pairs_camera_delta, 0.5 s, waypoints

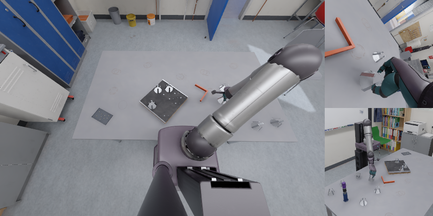R 499 -88 865, 29 48 83, 31 -87 39, 23, tips 15 19 124, 15 70 125, 7 44 65, -10 41 58, -21 41 52. Base. Camera 849, 0 -41 -91

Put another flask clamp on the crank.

position x=-128 y=-24 z=-5 rotation rx=+0.0 ry=-2.4 rz=-5.4 grip=-15 thumb thumb_x=+0 thumb_y=+11 thumb_z=-1 index index_x=+1 index_y=-11 index_z=-2 middle middle_x=+0 middle_y=+1 middle_z=-2 ring ring_x=-1 ring_y=+2 ring_z=-2 little little_x=+0 little_y=+1 little_z=-1 | base forward=+0 left=+0 turn_left=+0.0
